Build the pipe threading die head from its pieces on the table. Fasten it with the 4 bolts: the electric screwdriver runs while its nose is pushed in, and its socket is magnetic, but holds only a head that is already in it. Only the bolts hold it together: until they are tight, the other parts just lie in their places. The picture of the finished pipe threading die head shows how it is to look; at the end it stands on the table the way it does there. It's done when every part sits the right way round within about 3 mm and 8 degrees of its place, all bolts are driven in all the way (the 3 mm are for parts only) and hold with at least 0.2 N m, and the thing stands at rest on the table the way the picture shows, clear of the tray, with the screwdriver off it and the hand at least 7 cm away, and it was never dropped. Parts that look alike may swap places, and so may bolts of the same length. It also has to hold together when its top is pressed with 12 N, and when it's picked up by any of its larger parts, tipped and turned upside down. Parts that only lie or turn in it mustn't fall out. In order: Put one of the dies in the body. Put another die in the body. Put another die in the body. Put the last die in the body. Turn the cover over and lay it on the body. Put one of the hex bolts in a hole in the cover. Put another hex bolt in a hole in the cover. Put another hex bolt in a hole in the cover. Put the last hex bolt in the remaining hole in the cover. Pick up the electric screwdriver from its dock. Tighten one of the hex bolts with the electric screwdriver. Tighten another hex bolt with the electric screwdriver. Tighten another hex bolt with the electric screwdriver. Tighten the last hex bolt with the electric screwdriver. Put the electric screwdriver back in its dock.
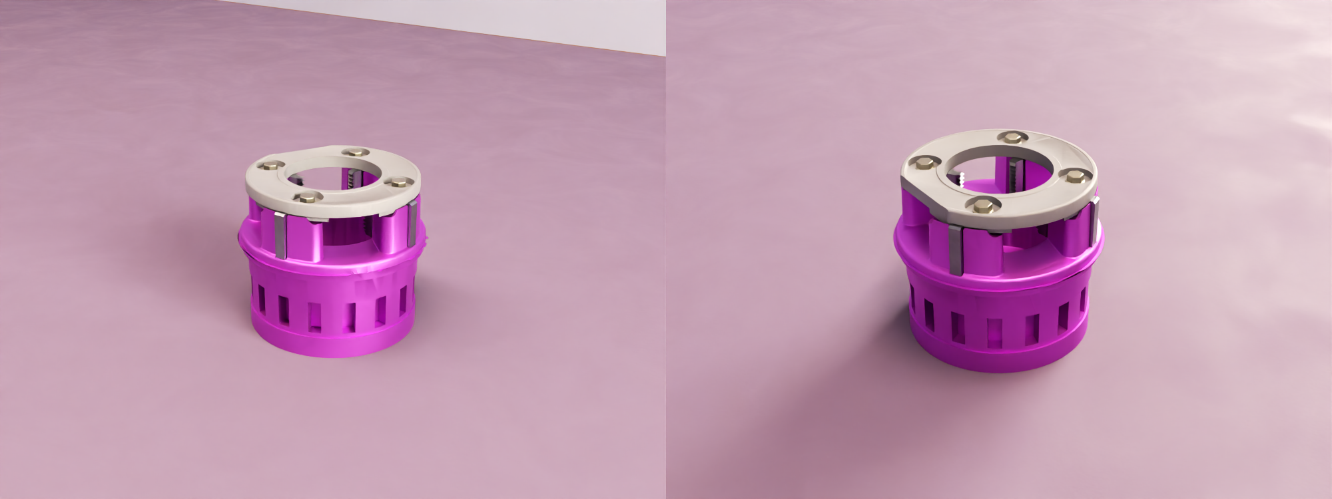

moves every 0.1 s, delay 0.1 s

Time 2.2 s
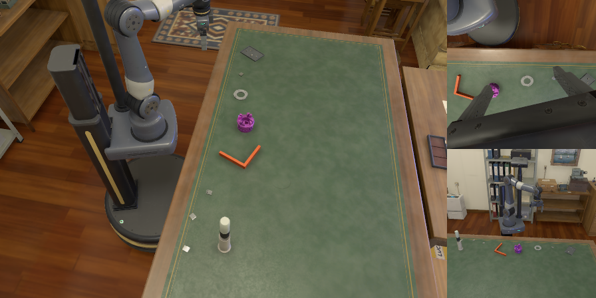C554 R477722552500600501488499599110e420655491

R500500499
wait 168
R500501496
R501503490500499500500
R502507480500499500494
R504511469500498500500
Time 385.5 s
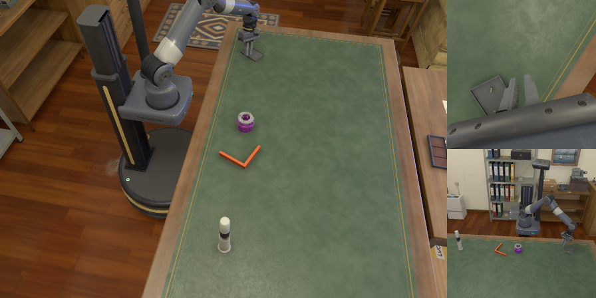C554 R532789615499597477423485439013e479686581

R502507528508471505500
R503507530508470504500
R504505530509470503500
R503505529508470502500
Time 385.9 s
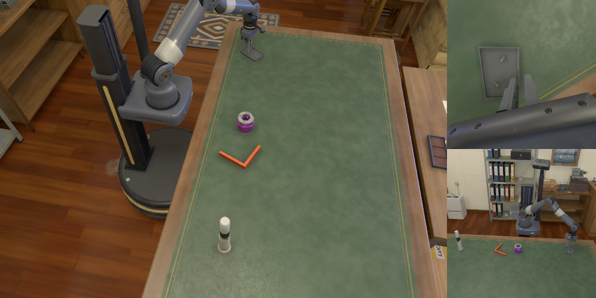C554 R534792628500599489459490410013e480690584

R502507527507473501500
R501511523507477501500
R501513513504486500500
R500513504502494500500
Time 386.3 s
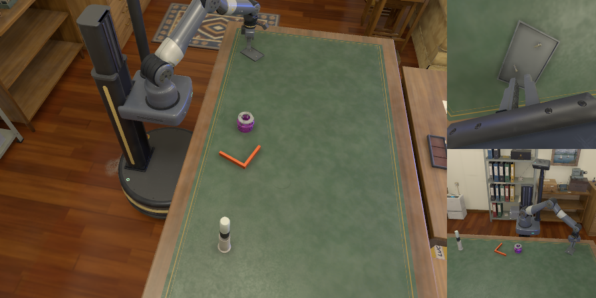C554 R535796639500600499495499400013e482695588

R499508500
hold
hold
R499499499
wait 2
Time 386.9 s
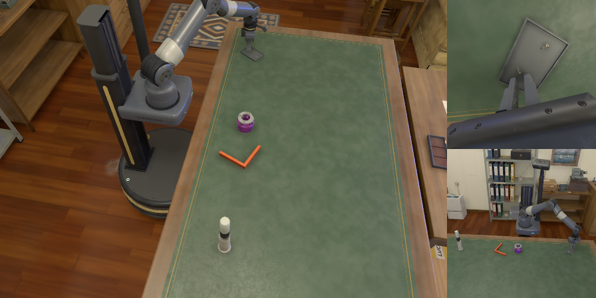C554 R535799639500600500497500400013e483697589

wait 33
R501501499500499500500
R502503499500498500500
R502504499500498500500
R502504499500498500500
R501504498
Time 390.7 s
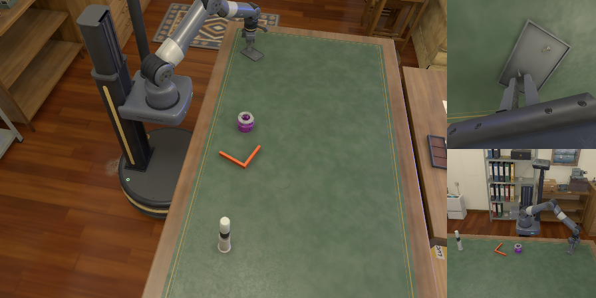C554 R536800639500600500499500400013e483698589

R500504498
R499503499
R500503499
R500503499
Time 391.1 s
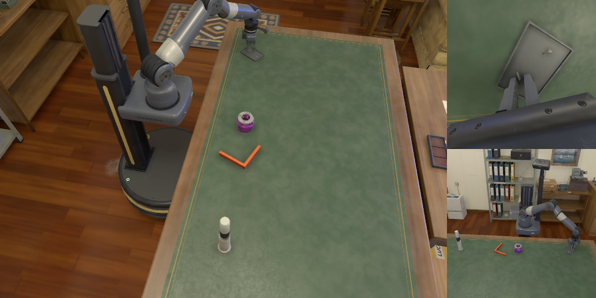C554 R536802639500600500500500400013e484699589

R499499499
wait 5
R500499500500500500487
hold
hold
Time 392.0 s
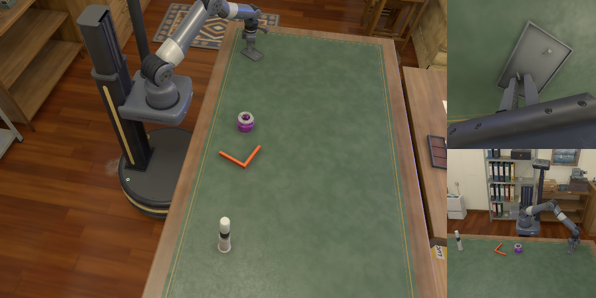C554 R536802639500600500500500400012e484699589

hold
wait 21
R499497499
R499491499
R498485493501502502500
